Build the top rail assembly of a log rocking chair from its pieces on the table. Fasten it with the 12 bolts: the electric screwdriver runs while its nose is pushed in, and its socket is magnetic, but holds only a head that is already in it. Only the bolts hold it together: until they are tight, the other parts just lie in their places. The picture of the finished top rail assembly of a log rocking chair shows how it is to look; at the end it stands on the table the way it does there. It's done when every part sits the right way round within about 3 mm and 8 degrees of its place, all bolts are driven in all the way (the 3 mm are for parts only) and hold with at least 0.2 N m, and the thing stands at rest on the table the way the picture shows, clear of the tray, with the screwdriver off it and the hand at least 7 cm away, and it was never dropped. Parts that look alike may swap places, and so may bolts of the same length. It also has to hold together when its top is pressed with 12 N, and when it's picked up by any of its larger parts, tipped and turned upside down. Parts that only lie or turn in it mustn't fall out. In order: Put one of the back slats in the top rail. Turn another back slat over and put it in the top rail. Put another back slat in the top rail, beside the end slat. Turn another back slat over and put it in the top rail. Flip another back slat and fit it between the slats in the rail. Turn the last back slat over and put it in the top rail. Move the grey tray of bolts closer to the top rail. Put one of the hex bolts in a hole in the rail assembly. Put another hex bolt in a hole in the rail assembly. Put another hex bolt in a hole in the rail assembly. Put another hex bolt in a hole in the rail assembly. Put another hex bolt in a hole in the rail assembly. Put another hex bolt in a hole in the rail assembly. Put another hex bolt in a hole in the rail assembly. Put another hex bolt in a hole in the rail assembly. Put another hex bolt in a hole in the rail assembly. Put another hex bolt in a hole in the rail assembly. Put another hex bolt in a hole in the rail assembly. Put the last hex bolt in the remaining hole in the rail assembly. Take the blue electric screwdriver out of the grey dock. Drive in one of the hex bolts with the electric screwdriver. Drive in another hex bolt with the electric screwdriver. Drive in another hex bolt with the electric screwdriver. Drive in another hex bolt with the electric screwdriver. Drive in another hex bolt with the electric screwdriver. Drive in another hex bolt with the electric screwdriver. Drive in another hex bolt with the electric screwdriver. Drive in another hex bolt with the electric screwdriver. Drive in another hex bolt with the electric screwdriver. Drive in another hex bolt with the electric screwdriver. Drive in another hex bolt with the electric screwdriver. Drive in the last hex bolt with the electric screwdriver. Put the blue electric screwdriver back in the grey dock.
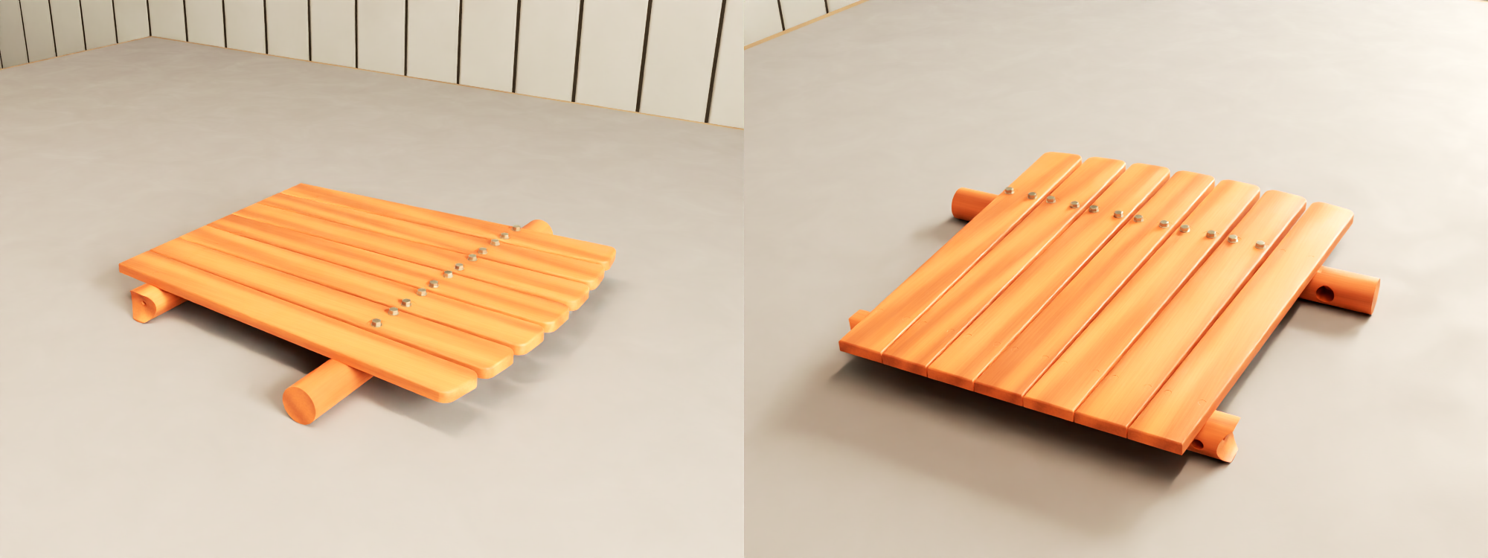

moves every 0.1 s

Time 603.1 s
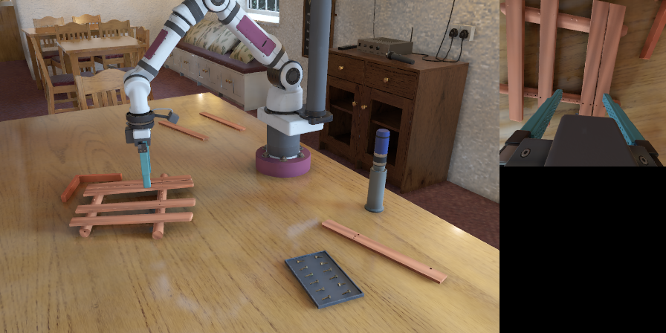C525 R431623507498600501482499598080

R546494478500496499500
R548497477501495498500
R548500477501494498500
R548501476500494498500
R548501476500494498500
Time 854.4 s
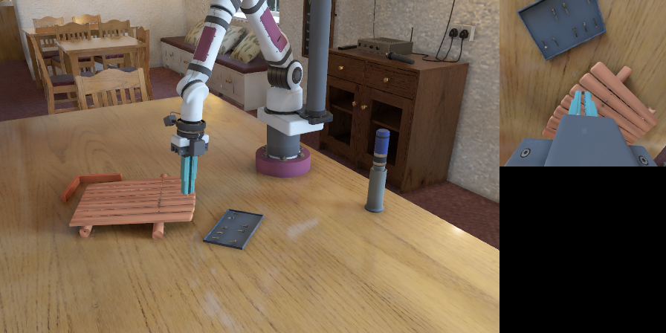C525 R457622483492599490421487440006

R478495509485512483500
R474494511483512482500
R470494512482512482500
R469495511483511484500
R475500509487508488500
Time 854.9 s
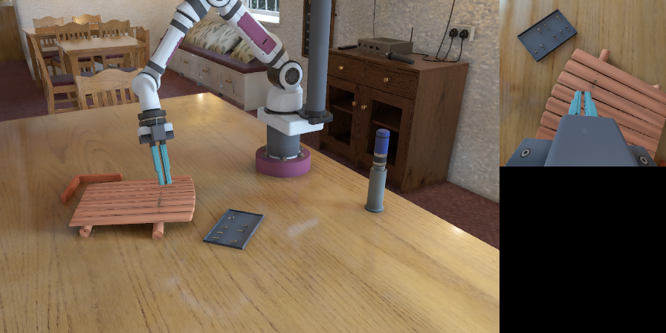C525 R441620490518590459408500460006

R484506506492505493500
R492512503496503496500
R497516502
R499513501
R500506500
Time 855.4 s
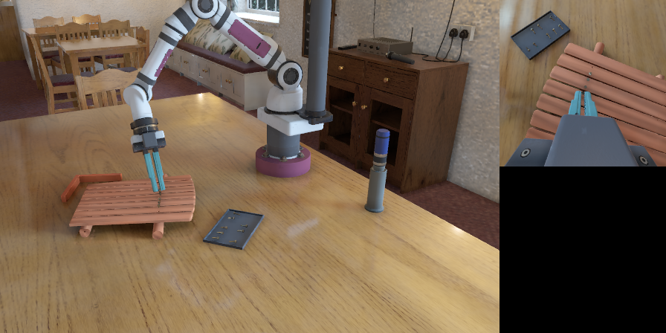C525 R437626492521586454407503463006

hold
hold
hold
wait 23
R499502500
R499503501
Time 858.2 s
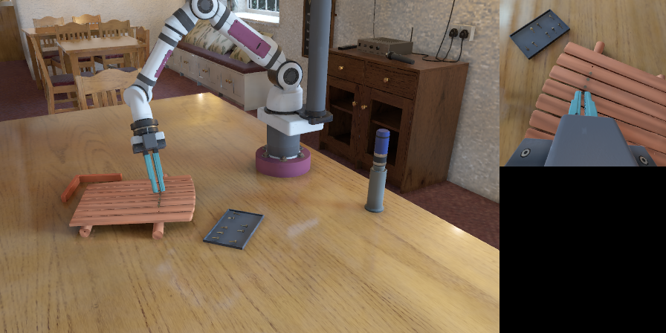C525 R437626492521586454407503463006

R499503501
R500502500
R500502500
R500502500
R500502500
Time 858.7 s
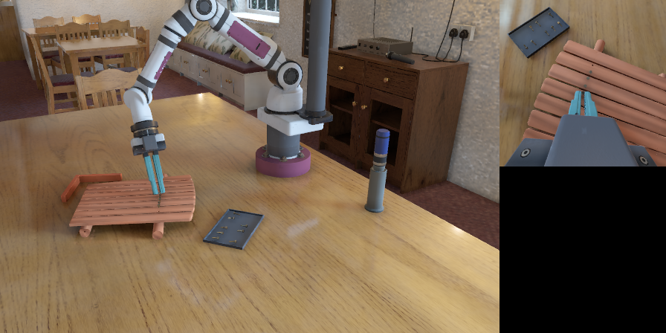C525 R437628492521586454407503463006

R500502500
hold
hold
hold
hold
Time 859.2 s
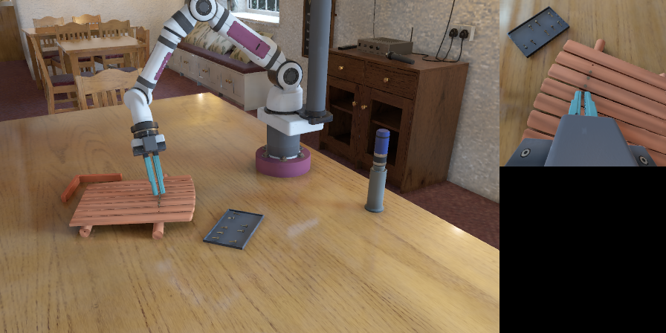C525 R437628492521586454407503463006

hold
hold
hold
hold
hold
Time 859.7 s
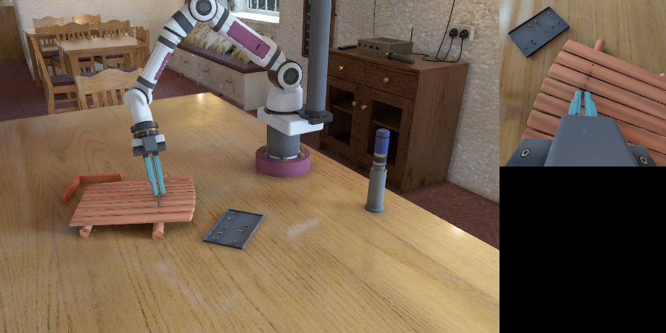C525 R437628492521586454407503463006

R500501500
R500502500
hold
hold
hold
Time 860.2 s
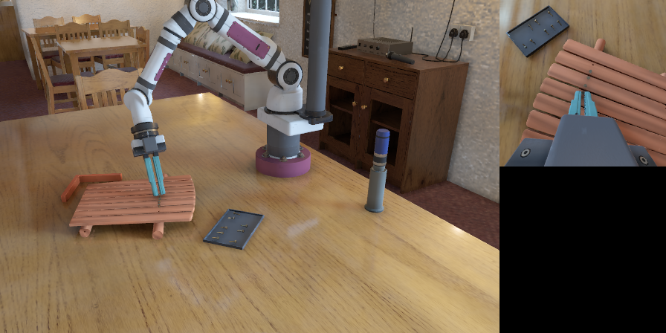C525 R437629492521586454407503463006

hold
hold
hold
hold
hold
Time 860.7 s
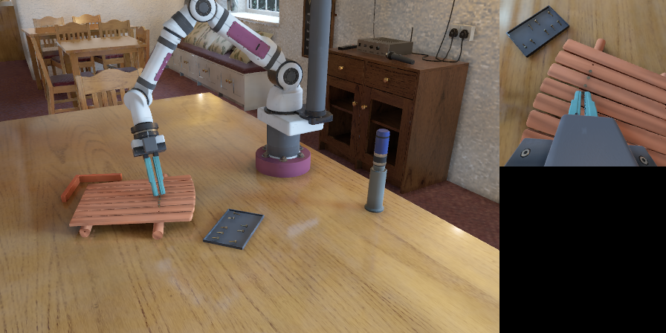C525 R437629492521586454407503463006

hold
hold
hold
hold
hold
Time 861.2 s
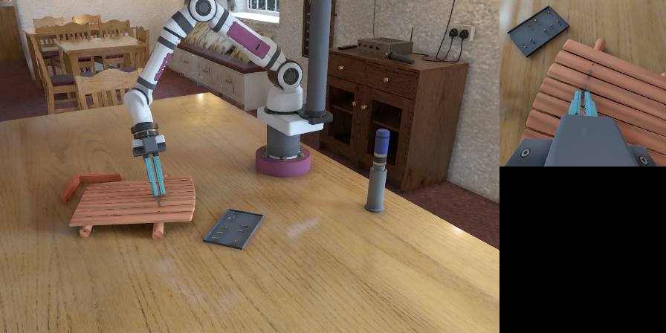C525 R437629492521586454407503463006

hold
R500501500
hold
hold
R500500500500500500514
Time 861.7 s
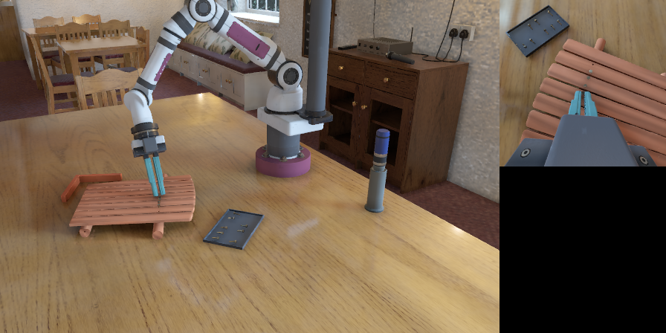C525 R437629492521586454407503463006

R500500500500500500506
hold
hold
hold
hold
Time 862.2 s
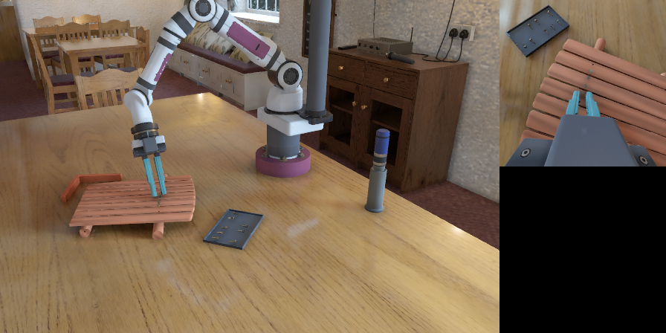C525 R437629492521586454407503463012

hold
hold
hold
hold
hold
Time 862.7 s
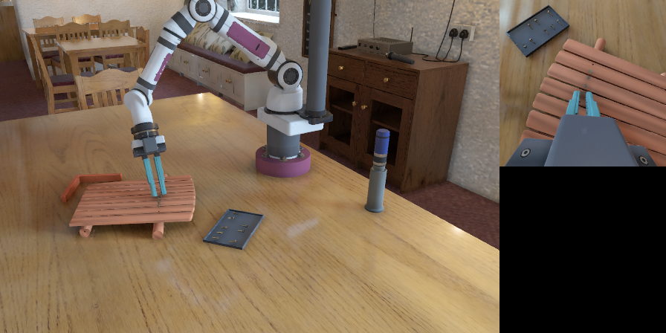C525 R437629492521586454407503463012

hold
hold
hold
hold
hold
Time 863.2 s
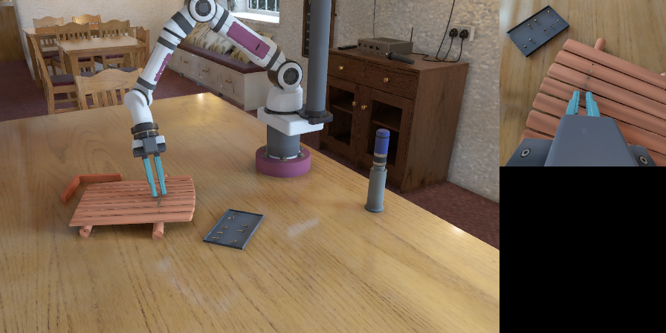C525 R437629492521586454407503463012

hold
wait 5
R500494500
R500484500500500500503
R504480496503499502500
R511482490507496507496
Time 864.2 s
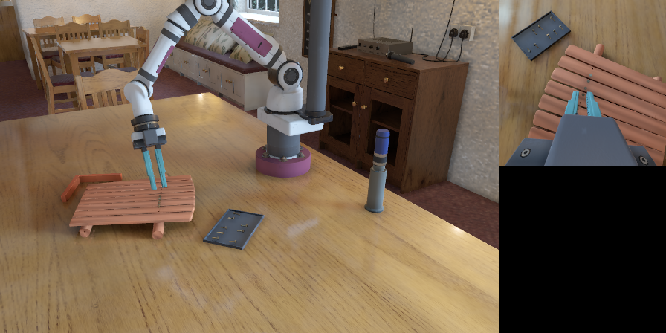C525 R439622490519588457407502462015

R519490484513493511500
R526499481518490515500
R528503480519489517500
R525504481518489517500
R523504483518490516500
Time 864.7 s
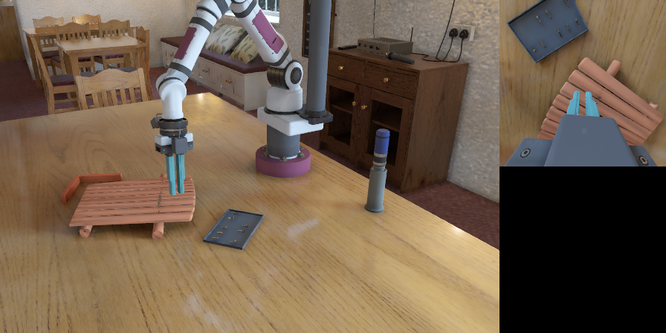C525 R453622479496599489417491444010

R522504484518490517500
R522504483519490518500
R523504482521489519500
R524504480522487521500
R526503477523486522500
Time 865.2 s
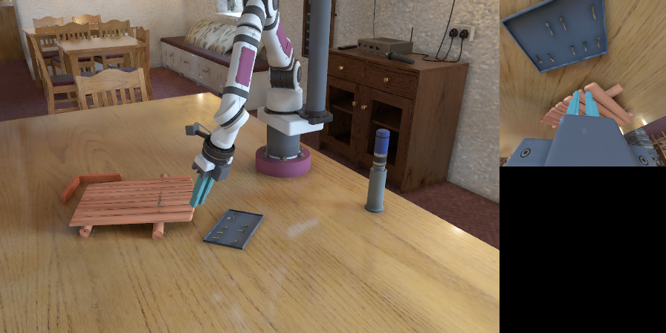C525 R467625468460589522436489424010

R528504475522487522500
R528505474520489520500
R524508477516491515500
R518511483512493510500
R510514491507496506500
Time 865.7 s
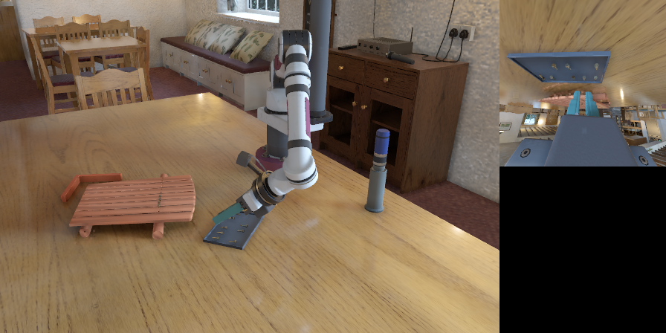C525 R481630456432564536451498413010

R503516497
R499513499
hold
R500501500
hold
